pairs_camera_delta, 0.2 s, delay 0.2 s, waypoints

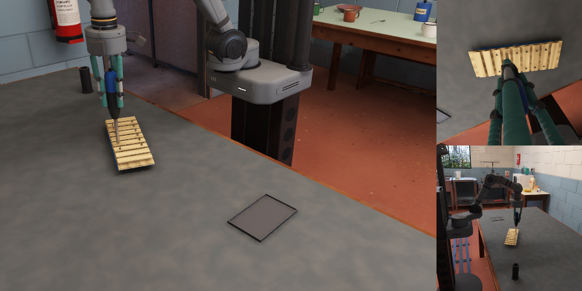R -290 -125 1120, -1 88 48, -84 -27 47, 34. Base. Camera 612, 1 -87 -49

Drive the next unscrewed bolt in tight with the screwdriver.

position x=+0 y=+4 z=+2 rotation rx=+0.5 ry=+0.0 rz=+0.0 grip=-14 | base forward=+0 left=+0 turn_left=+0.0
